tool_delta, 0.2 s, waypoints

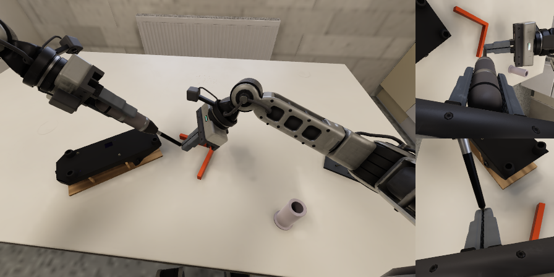R -57 384 298, -67 74 -7, -12 -1 99, 2. L -175 257 283, 63 77 8, 75 -59 -29, 35. Base. Head -6 50. Camera 491, 0 77 64, 100 0 0

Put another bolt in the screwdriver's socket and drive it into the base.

R502500499500501500498 L500501501499500519490 B500500500
